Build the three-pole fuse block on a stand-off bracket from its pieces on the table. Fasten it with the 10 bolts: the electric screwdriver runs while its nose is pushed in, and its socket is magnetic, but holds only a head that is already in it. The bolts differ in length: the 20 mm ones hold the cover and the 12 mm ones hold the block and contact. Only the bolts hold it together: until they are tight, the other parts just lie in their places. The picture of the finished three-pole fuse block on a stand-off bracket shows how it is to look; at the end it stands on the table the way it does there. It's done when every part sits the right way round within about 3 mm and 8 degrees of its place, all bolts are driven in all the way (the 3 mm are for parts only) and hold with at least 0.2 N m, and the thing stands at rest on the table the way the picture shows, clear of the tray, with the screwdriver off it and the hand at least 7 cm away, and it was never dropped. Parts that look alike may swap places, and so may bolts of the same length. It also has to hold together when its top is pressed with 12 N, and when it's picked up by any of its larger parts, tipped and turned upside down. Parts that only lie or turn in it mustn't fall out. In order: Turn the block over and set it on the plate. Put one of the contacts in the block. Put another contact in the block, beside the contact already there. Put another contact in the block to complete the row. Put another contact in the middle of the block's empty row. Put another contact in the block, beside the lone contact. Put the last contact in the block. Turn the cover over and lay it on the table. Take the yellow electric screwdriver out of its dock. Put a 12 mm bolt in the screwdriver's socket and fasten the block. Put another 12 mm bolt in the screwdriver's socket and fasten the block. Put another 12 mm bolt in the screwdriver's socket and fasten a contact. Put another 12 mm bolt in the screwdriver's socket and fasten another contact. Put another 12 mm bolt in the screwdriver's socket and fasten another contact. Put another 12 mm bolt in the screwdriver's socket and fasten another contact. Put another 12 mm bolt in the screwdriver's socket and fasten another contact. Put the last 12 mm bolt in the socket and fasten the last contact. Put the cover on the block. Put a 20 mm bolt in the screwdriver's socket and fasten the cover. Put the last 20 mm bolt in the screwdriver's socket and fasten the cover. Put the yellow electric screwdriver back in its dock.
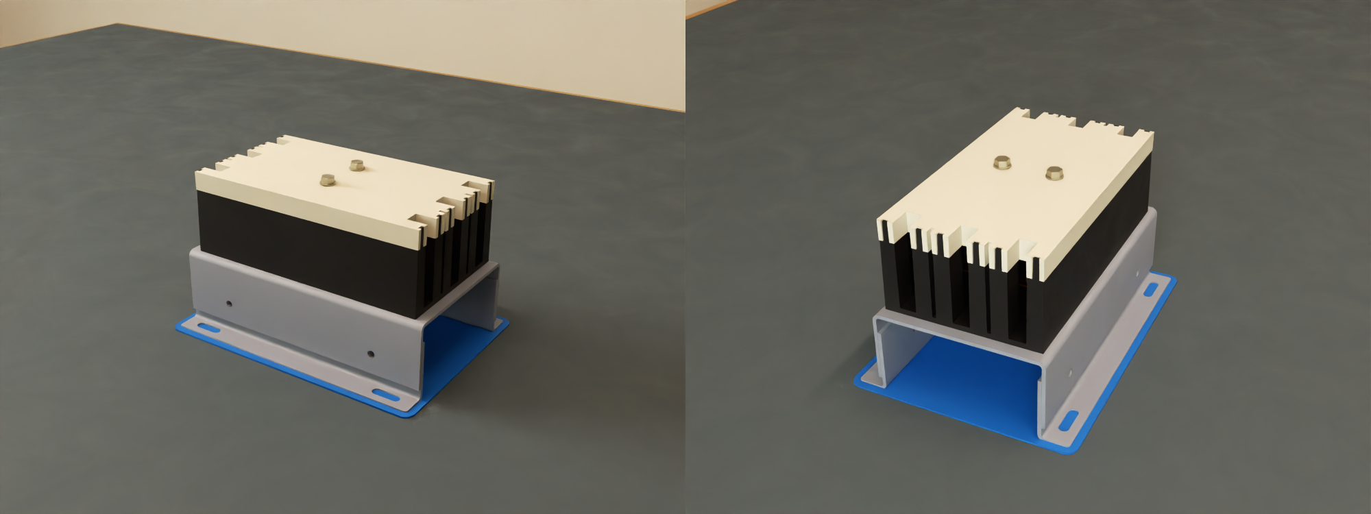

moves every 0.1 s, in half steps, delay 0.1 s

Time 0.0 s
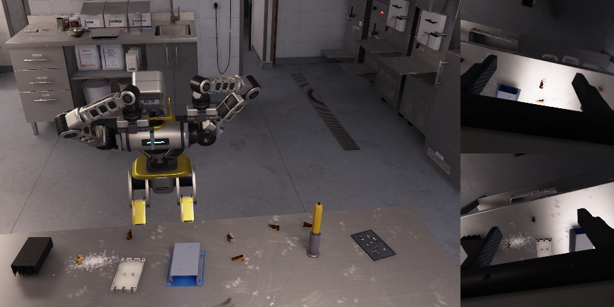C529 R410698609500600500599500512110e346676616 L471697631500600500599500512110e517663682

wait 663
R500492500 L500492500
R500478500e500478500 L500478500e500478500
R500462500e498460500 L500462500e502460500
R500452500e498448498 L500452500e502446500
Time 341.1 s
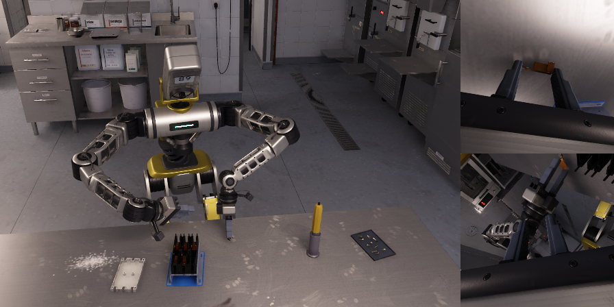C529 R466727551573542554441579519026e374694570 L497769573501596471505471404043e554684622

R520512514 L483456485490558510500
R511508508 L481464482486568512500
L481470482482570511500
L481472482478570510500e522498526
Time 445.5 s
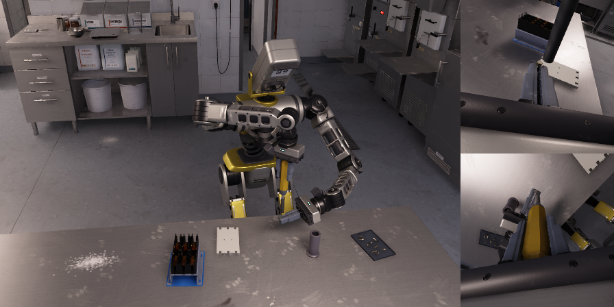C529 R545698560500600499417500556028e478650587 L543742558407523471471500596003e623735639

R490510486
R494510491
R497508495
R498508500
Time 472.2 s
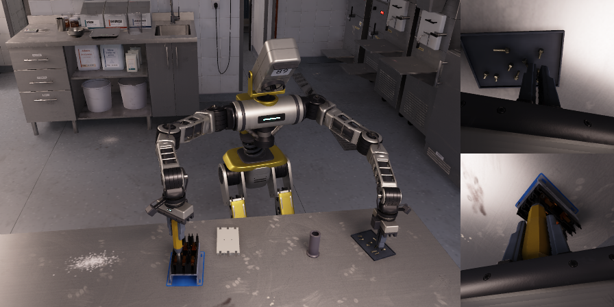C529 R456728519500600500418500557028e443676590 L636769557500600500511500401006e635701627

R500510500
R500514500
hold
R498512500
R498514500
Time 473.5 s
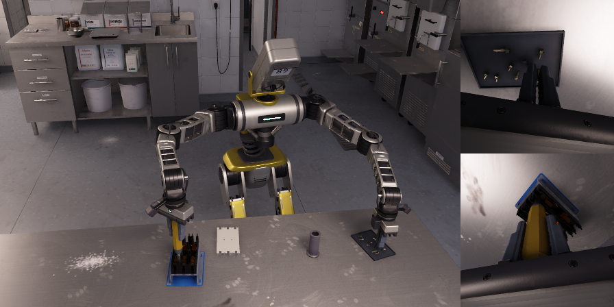C529 R457728519500600500418500557028e443676590 L636769557500600500511500401006e635701627

hold
hold
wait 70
R498502500 L502510498500498500500
R498476500 L510524500500496500500
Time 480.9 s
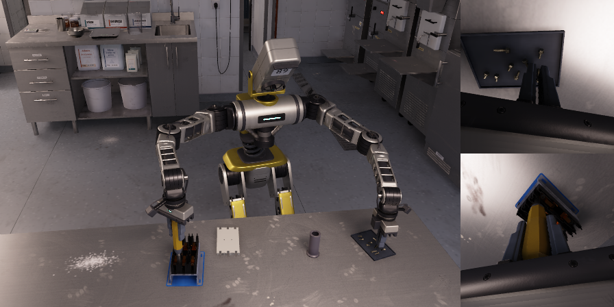C529 R457728519500600500418500557028e443676590 L636769557500600500511500401006e635701627

R504444503 L514530501500496500500
R515414509 L510524500
R539414521 L504516501498498500500
R564434536 L500512500
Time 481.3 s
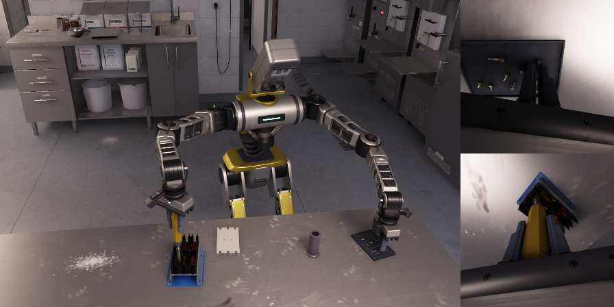C529 R457718519499600500418499557028e444672590 L638774556500600500513500401006e634703627

R579456545 L502508500
R586468550500500500500
R591476549 L500504500500500500494
R591476547
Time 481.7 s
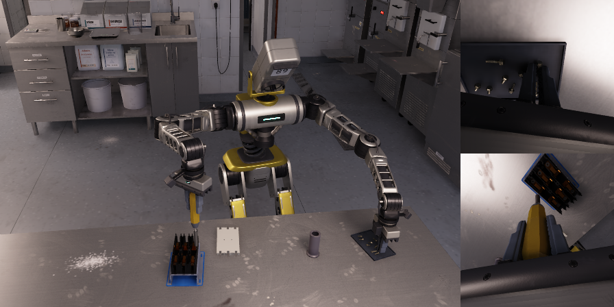C529 R475707530499600499417500556028e443667592 L639776557500600499514500401006e634704627

R591476549e515480497
R588476553
R586476552
R586478552
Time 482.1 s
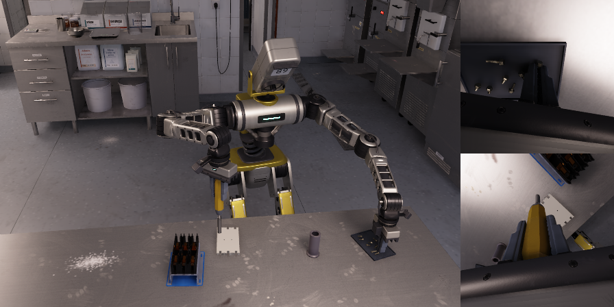C529 R495702541500600499417500556028e447663591 L639776557500600500514500401003e633704627

R588476551
R591476549e542474492
R585478546
R578482541
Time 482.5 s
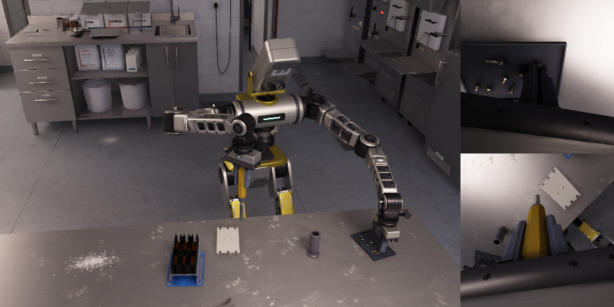C529 R511698550500600499417500556028e453659589 L639776557500600500514500401003e634704627

R567482535
R556486529
R543490522
R530492516
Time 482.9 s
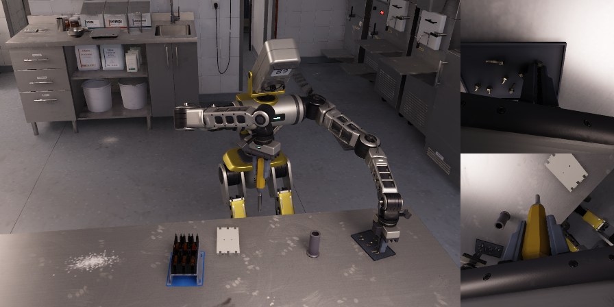C529 R526694558500600500417500556028e462655588 L639776557500600500514500401003e634704627

R519494510
R511496506
R508498503
hold
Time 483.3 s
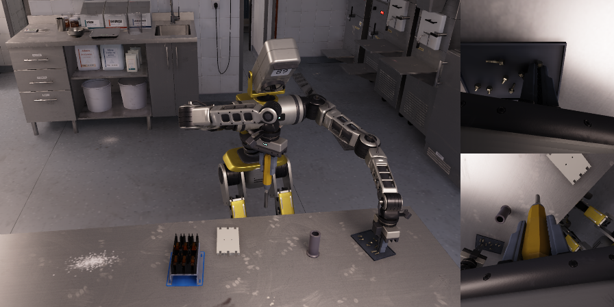C529 R530693561500600500417500557028e465654587 L639776557500600500514500401003e634704627

hold
hold
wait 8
L500500500
R500510500 L496480499500504502500
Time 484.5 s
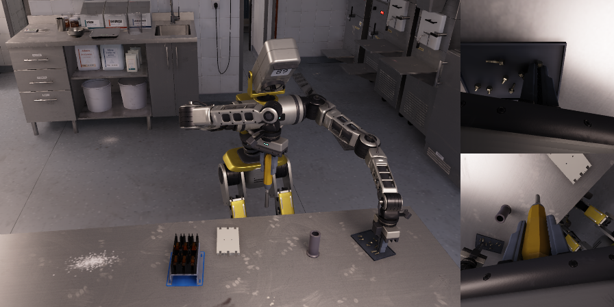C529 R531693561500600500417500556028e466654587 L639776557500600500514500401003e634704627

R500522500 L488454500497510504500
R500524500 L459438501490530510500
R500514500 L428438505480550519500
R500506500 L413438506474562522500
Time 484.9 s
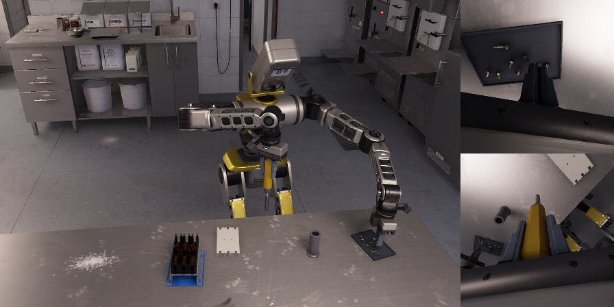C529 R531698561500600500417500556028e465656586 L630764557492599493493492401003e641700632

L411442506470566519500
L408450505467566516500
L403460507465564516500
L404466505461564513500
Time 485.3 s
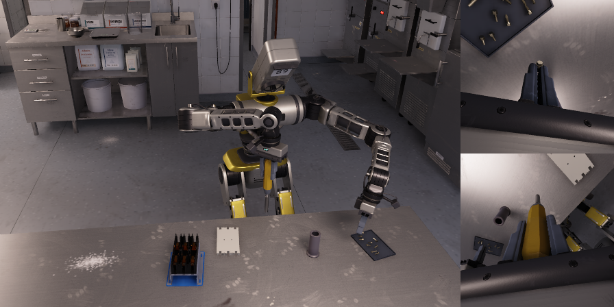C529 R531698561500600500417500556028e465656586 L610753558473594478451466420003e647700639

L404468505457562510500
L404468505453560510500
L406466505450558507500
L408470505447554502500
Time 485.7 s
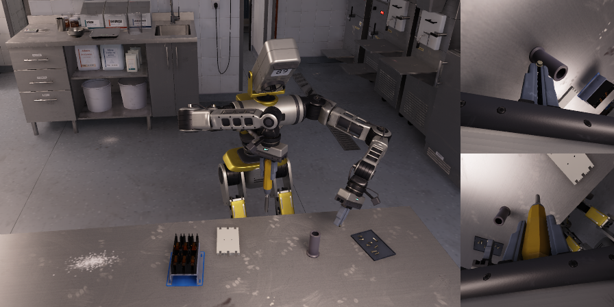C529 R531698561500600500417500556028e465656586 L590746559454581464426442465003e649703643

L405476507445552500500
L405478507443550500500
L407476507439546499500
L411480508438542497500
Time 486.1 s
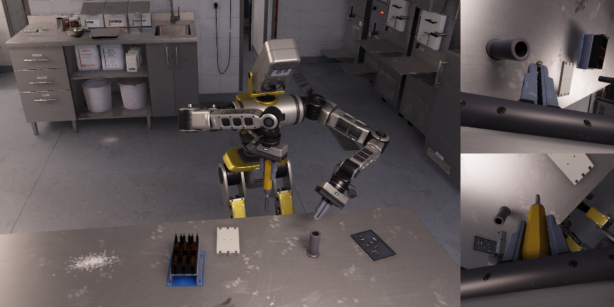C529 R531698561500600500417500556028e465656586 L570741561439563453423440520003e648709644

L411484508436540494500e485526493
L409492506432536492500
L409498506430532491500
L411504508434526492500
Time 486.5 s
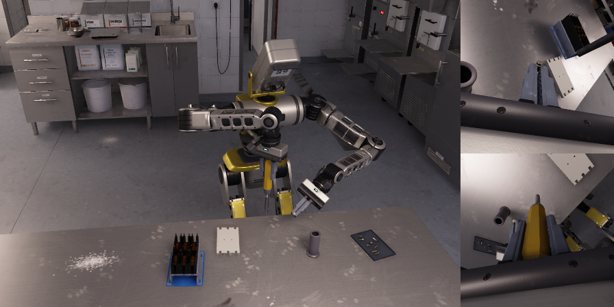C529 R531698561500600500417500556028e465657586 L550739562428541445431466564003e643716642

L419508508439522491500
L431512501450516493500
L440512493464510495500
L456508486480504496500
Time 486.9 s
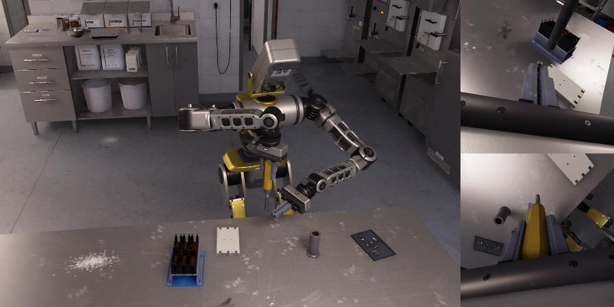C529 R531698561500600500417500556028e465656586 L534741562422524442440497580003e634726639

L471506482
L482506487500500500500
L487504492
hold
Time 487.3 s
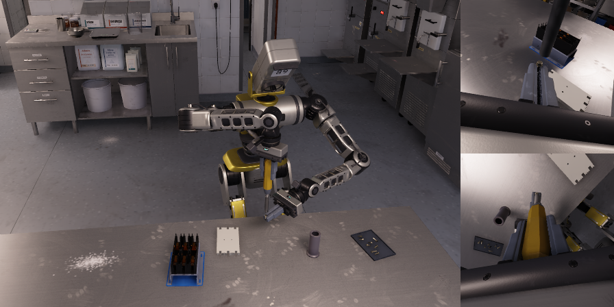C529 R531698561500600500417500556028e465657586 L530742559422522442440500580003e629728637

L498500498
hold
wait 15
R497504495
R494514491
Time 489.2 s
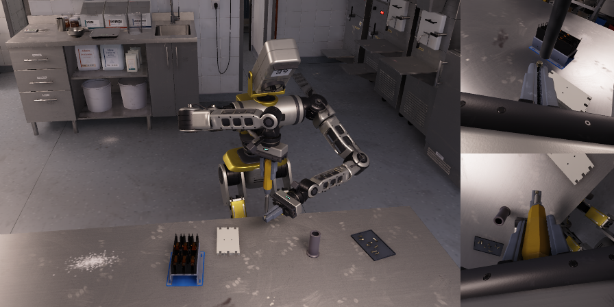C529 R531698561500600500417500556028e465657586 L529742559422522442440499580003e629728636

R494516491
R495512495
R498508500
R500506502
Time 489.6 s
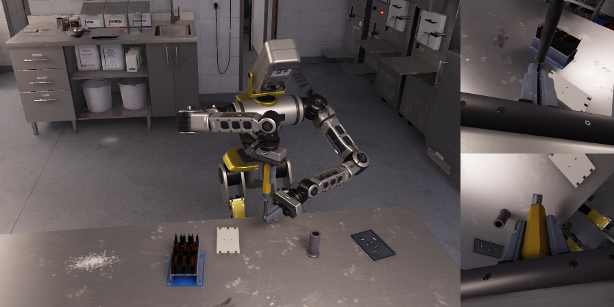C529 R530701559500600500417500556028e464658586 L529742559422522442440499580003e629728636

R500506502500506500500
R500504500500516500500
R500504500500526500500e500492502
R500502500500534500500
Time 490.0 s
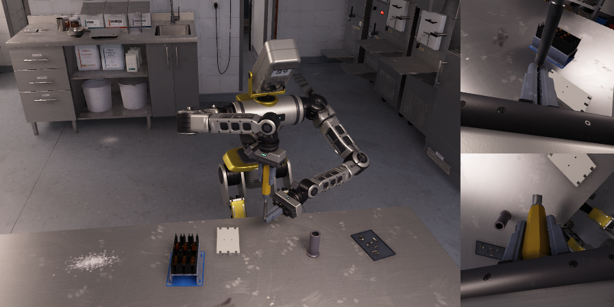C529 R530702559500600500422500563028e463658586 L529743559422523442440499580003e629728636

R500500500500538500500
R500502500500538500500
R500502500500538500500
R500502500500540500500
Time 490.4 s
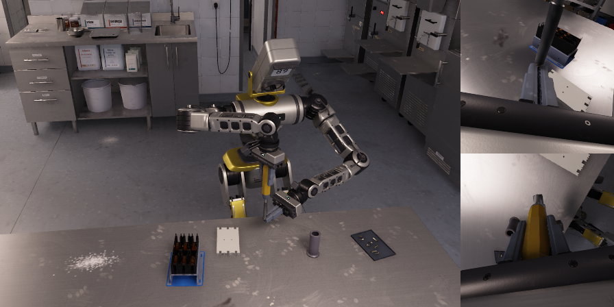C529 R530702559500600500442500582028e464657586 L529743559422523442440499580002e629728636

R500502500500540500500
R502502500500540500500
R500502500500538500500
R500502500500538500500
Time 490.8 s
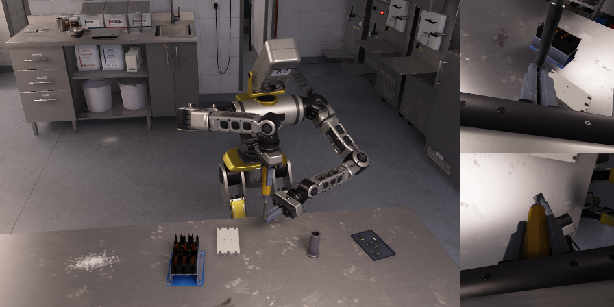C529 R530702559499600500469500595028e464656587 L529742559422523442440499580003e628728636

R500502502500540500500
R502502502498540500500
R500502500498538500500
R500502500500536498500
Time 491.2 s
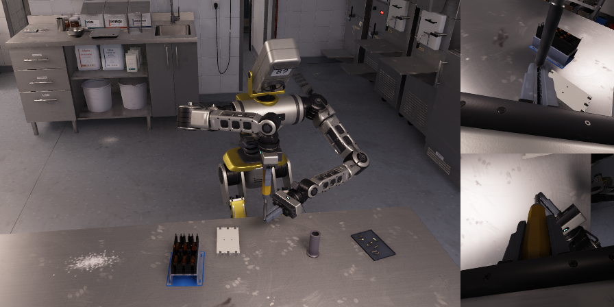C529 R530702559499600500498500600028e464654587 L529742559422523442440499580003e629728636

R500502500500514498500
R500502500500482500500
R500502500500464500500
R500504500500460500500
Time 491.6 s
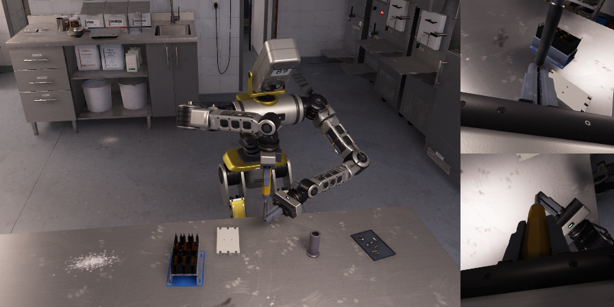C529 R530702559500600500500500600028e464655587 L529742559422523442440499580003e628728636

R498504500500458500500e498502500
R498502500500460500500
R500502500498472500500
R500502500
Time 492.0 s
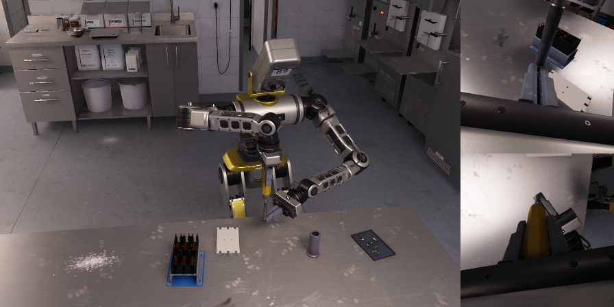C529 R530702559500600500472500596028e464655587 L529742559422523442440499580003e628728636

R500502500500496500500
hold
hold
hold
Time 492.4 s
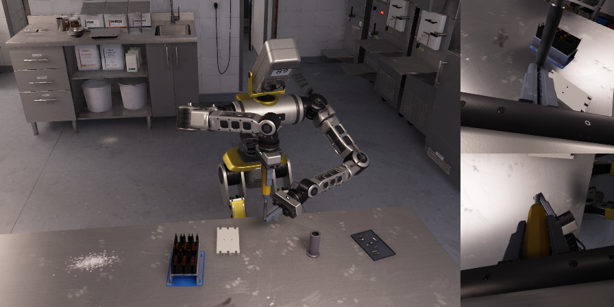C529 R530702559500600500470500595028e464655587 L529742559422523442440499580003e628728636

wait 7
R500502500500492500500
R500502500500482500500
R500502500500472500500
R498502500500464500500
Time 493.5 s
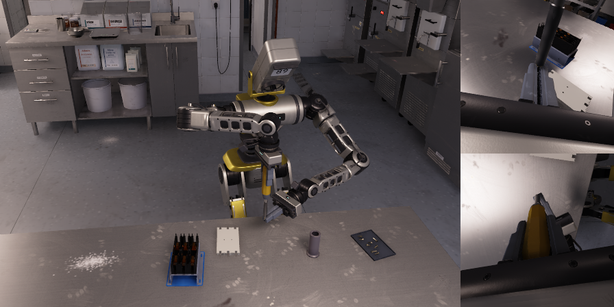C529 R530702559500600500459500591028e464656587 L529742559422523442440499580003e628728636

R498502500500460500500
R498502500498460500500
R500502500498460500500
R500502500500458500500
